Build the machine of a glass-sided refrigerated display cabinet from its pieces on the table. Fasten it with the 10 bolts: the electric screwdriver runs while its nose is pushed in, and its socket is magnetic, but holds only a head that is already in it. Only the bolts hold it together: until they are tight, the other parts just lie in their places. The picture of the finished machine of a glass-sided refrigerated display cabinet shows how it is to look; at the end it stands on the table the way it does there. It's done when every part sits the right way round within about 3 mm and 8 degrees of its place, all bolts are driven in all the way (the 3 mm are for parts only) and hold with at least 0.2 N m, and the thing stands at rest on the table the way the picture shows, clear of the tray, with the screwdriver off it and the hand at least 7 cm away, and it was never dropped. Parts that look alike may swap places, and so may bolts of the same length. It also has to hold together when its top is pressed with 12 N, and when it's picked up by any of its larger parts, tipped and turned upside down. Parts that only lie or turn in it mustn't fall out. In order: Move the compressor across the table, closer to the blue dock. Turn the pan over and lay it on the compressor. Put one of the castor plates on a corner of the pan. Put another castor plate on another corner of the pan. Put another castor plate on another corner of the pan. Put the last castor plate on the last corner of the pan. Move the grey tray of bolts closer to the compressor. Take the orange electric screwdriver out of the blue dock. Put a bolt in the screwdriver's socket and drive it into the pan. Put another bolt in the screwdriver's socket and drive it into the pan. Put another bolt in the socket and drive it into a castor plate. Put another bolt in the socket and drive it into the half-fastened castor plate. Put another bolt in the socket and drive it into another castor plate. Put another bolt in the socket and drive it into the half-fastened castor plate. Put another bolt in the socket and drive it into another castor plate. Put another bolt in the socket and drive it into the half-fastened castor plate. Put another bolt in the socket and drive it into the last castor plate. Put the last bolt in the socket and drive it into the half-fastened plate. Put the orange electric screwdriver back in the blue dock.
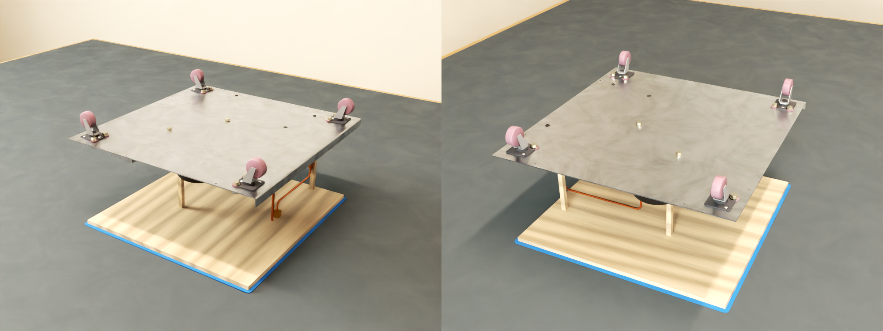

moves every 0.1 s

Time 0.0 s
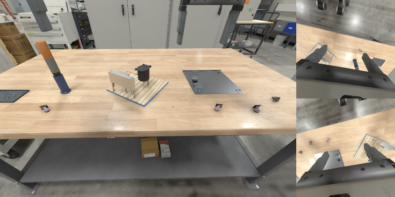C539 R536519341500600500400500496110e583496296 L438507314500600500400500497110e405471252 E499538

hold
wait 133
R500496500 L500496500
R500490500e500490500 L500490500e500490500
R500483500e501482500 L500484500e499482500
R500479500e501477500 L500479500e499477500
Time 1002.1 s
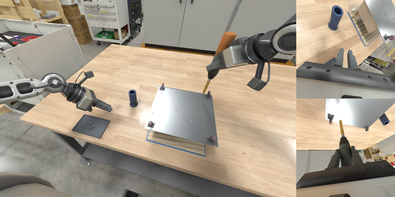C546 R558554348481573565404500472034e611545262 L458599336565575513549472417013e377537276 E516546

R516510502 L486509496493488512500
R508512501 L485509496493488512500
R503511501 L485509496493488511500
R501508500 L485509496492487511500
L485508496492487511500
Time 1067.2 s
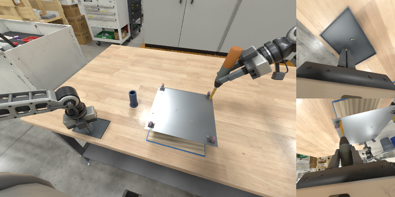C546 R567565347433573516477500403034e604547270 L432622323500600500592500539002e380542280 E516546

L500490501
R501504500 L501487501
L501487500
R501505500 L500490500
L500494500
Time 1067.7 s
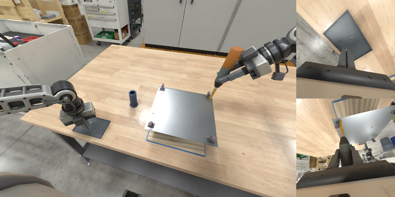C546 R568566347433572516477500403034e604547270 L432616323500600500592500539002e379539279 E516546

hold
hold
hold
R501505500
hold
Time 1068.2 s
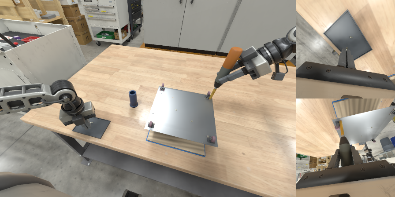C546 R567566347433573516477500403034e604547269 L432616323500600500592500539002e379539279 E516546

hold
hold
hold
R501505500
hold
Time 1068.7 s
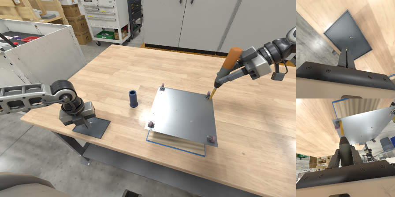C546 R568566347433573516477500403034e604547269 L432616323500600500592500539002e379539279 E516546

hold
hold
R501505500
hold
hold
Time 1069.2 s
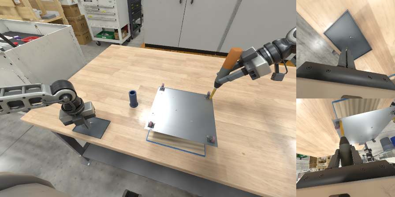C546 R568566347433572516477500403034e604548269 L432616323500600500592500539002e379539279 E516546

hold
hold
hold
R500505500
hold
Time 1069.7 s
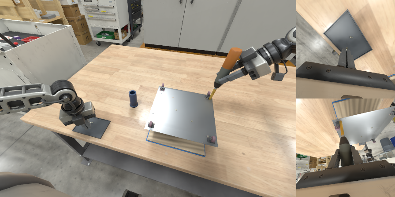C546 R567566347433573516477500403034e604548269 L432616323500600500592500539002e379539279 E516546

hold
hold
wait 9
R500501500 L501500501501501500490
R499495500 L503498502502502499500
R492490499 L505497502503505497500
